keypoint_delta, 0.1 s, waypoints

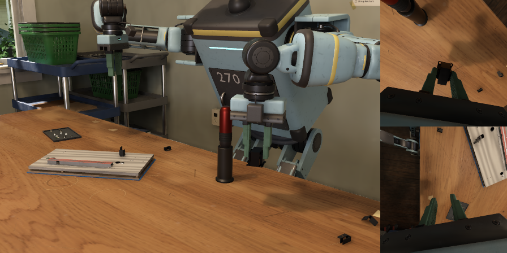R -248 174 1344, 1 100 0, -41 0 -91, 30. L 144 285 844, 0 100 0, 94 0 -34, 30. Base. Camera 409, 0 26 97, 100 0 0

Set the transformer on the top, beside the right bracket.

R499500502502501496502500496 L464442530470500507529499493 B500499500
